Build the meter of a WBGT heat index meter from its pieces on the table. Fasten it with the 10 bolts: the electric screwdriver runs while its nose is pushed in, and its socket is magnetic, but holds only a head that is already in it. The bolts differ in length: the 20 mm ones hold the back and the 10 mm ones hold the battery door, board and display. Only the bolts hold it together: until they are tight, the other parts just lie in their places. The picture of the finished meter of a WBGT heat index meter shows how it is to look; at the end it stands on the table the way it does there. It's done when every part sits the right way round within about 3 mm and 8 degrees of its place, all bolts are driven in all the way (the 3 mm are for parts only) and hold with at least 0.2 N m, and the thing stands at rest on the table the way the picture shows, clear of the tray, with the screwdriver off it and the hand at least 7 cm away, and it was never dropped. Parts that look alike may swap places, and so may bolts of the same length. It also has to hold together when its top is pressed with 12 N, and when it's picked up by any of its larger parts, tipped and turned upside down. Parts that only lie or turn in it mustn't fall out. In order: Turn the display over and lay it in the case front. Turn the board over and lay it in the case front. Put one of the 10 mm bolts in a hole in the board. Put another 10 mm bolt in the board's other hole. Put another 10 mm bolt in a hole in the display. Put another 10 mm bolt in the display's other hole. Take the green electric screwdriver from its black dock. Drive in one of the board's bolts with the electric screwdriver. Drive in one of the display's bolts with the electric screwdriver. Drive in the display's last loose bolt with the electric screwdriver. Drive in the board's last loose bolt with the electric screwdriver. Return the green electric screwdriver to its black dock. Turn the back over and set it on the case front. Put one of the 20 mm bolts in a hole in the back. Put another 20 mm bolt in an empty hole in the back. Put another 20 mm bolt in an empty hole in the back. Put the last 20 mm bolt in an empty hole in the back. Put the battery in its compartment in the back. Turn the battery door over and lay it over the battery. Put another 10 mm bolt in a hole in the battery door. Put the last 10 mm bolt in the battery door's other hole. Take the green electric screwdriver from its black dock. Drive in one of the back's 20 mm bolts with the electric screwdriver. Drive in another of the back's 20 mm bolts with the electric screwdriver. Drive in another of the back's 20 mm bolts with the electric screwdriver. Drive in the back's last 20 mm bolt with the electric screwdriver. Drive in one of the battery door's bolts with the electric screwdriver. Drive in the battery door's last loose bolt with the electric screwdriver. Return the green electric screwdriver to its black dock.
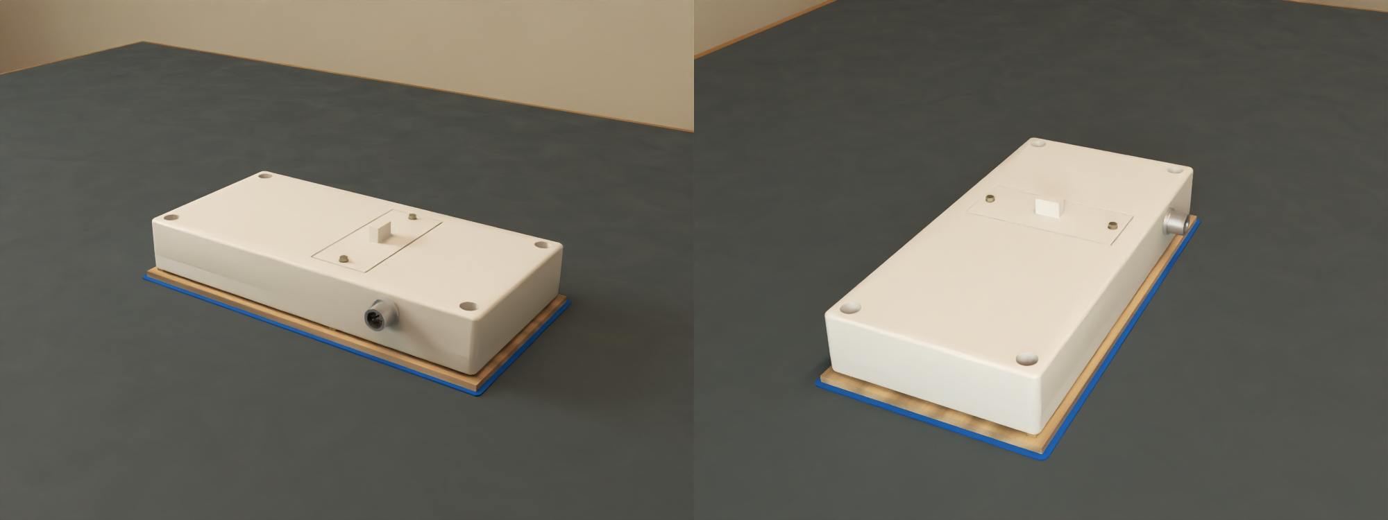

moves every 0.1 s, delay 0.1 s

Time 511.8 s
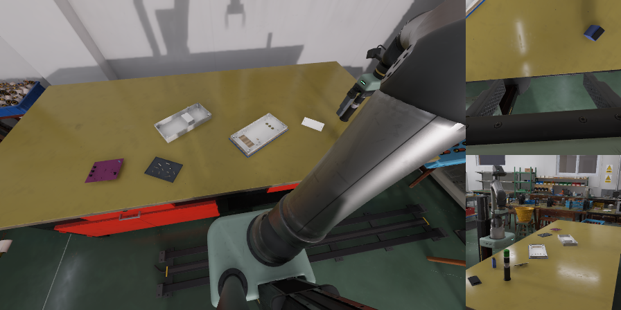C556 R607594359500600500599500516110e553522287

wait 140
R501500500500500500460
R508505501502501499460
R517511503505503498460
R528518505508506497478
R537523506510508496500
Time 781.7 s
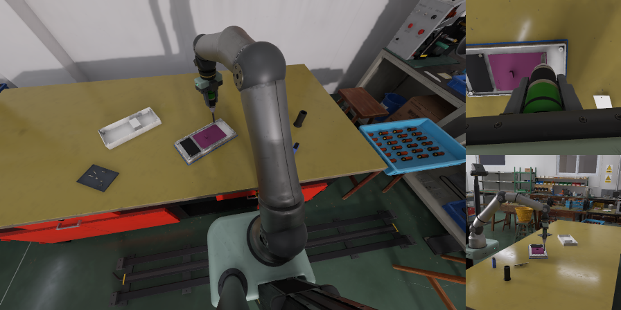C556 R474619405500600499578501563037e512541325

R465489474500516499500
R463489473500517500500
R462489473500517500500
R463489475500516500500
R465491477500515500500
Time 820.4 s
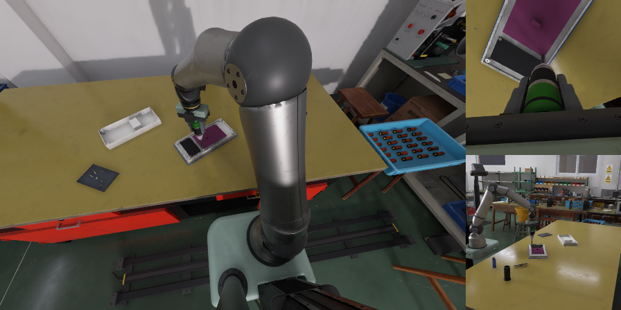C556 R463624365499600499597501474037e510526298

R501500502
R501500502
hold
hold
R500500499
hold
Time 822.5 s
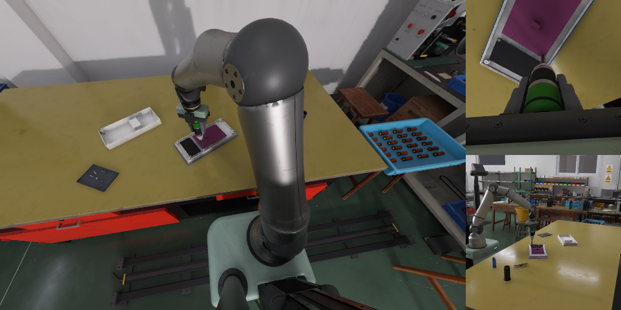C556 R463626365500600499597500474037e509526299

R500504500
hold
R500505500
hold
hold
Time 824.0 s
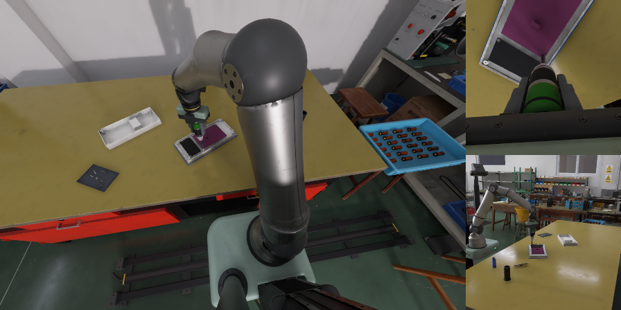C556 R463626365500600499597500474037e509527299

hold
hold
R500505500
hold
hold
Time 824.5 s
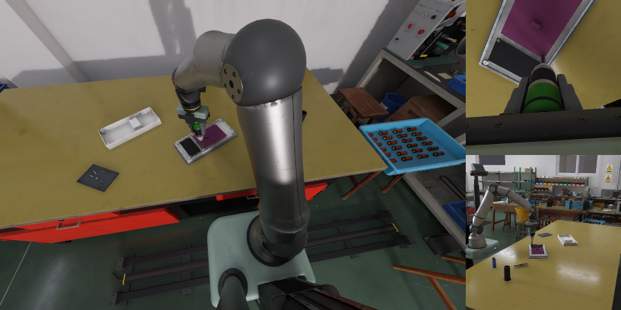C556 R463627365500600499597500474037e509527300

hold
hold
hold
hold
hold
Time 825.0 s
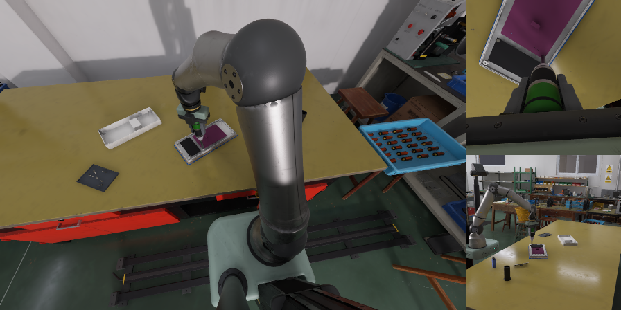C556 R463627365500600499597500474037e509527299

hold
R500505500
hold
hold
hold
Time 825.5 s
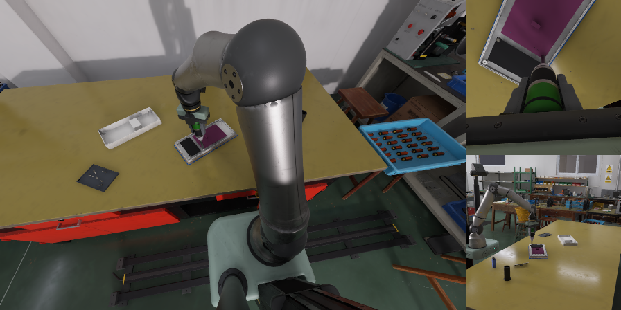C556 R463627365500600499597500474037e509527299

hold
hold
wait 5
R501503500500499500500
R501499500500497500500
R502495500500497500500
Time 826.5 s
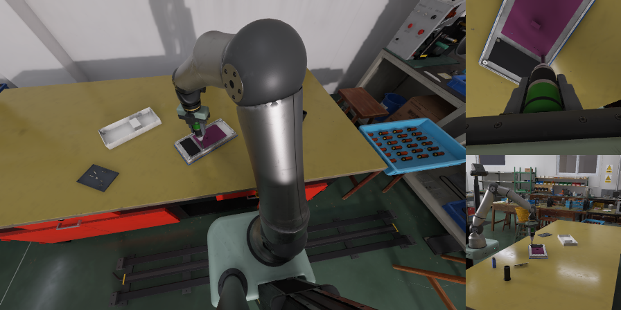C556 R463626365499600499597500476037e509526299

R502492500
R501491499
hold
hold
hold
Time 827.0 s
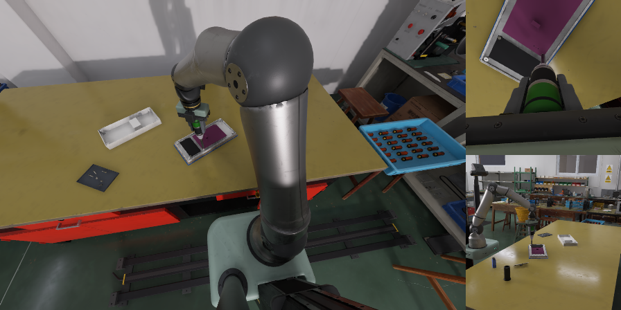C556 R464624365500600499597500477037e510526298

hold
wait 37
R501496500
R503487501
R510481503500502500500
R525483508500506500500
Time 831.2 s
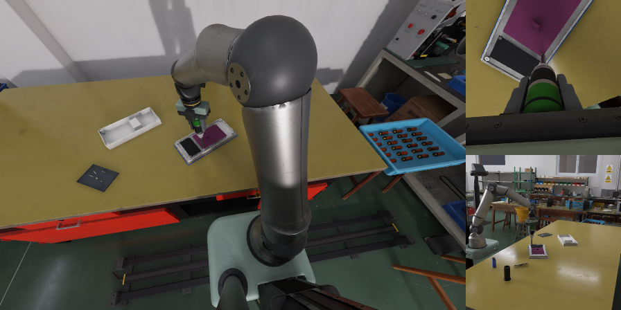C556 R465620365500600499597500477037e511525297

R538487513500509500500
R544490516500510500500
R545491516500511500500
R546491516500511500500
R547490516501511500500
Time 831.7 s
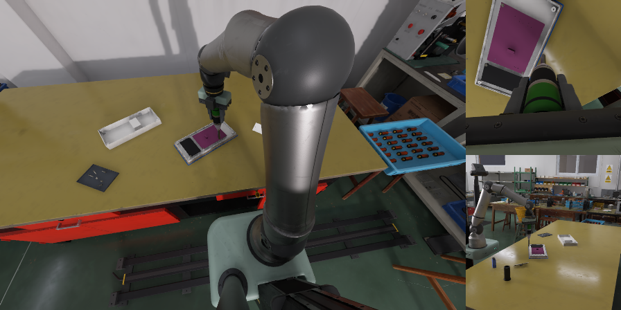C556 R487615372499600499592500460037e518523295

R546490516501511499500
R546491517500511499500
R546491517500511500500
R546492516500510500500
R546491516500510500500
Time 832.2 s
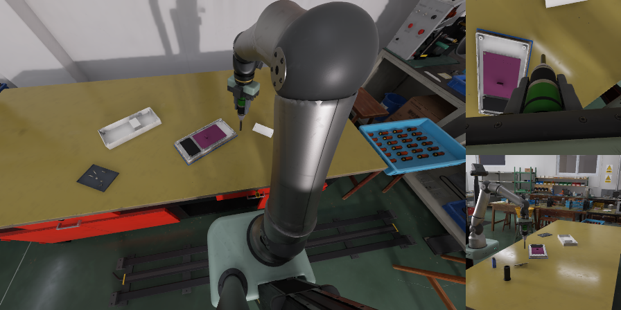C556 R512610381499600500581501442037e523523296

R545491517500511500500
R546491517500511500500
R547492517500511499500
R546492516501511499500
R545491516501511500500
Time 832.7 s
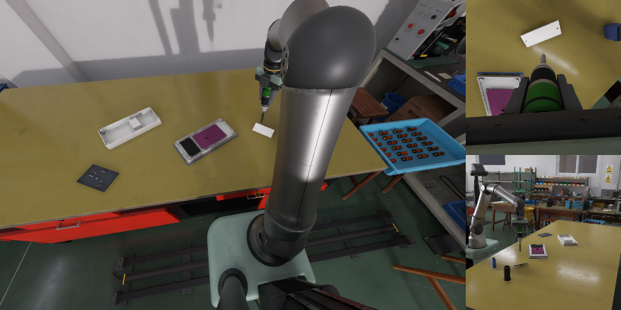C556 R538606390500600500567500426037e528525302

R545490517500510500500
R546490517500510500500
R546490516500511500500
R547490516500511500500
R547492516500511500500
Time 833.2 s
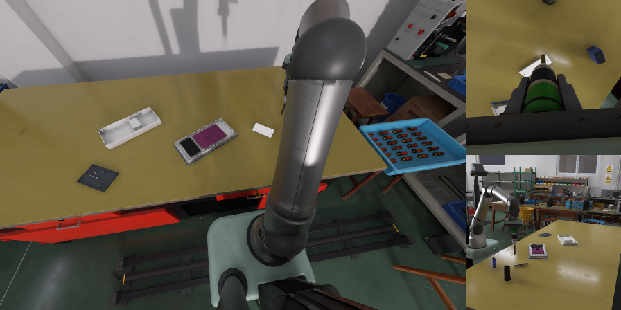C556 R563601399499600500551500414037e534530313

R547491515501511499500
R546490515501510499500
R543492515500510500500
R536500513500509500500
R526509510500506500500
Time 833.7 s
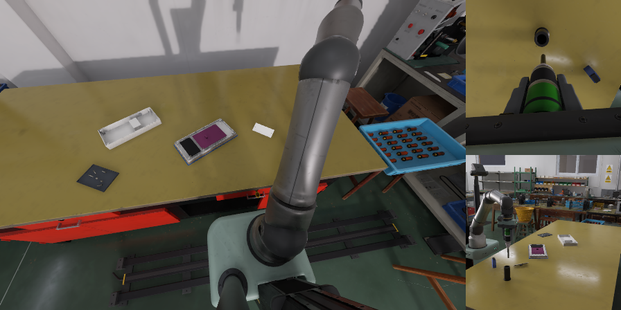C556 R587597407499600500533500406037e545540326

R513517506
R504518503501501500500
R499510500
hold
hold
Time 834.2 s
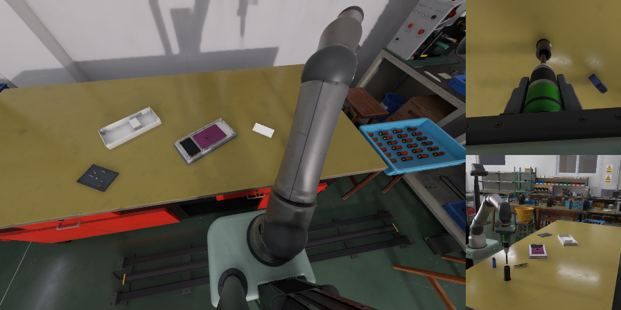C556 R593604409499600501529501404037e549545330

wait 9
R500499500
R500504501
R500510501
R499518501
R498523500
R499527500
